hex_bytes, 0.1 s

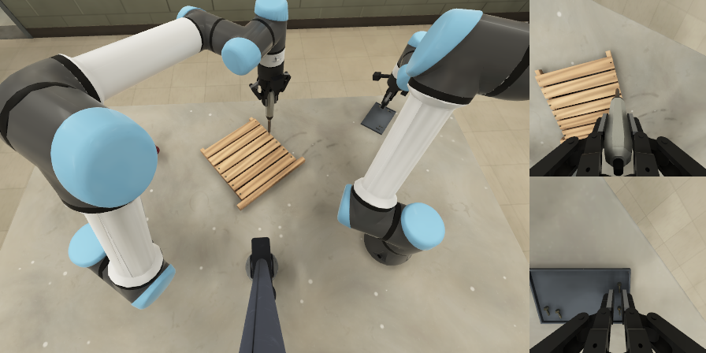R 511 806 755, 0 100 0, 59 0 80, 10. L 17 616 598, 0 100 0, 90 0 43, 27. Camera 844, 0 89 45, 100 0 0

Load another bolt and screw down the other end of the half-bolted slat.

8007FF80D800800800E1F7F77F9811800800800CDA
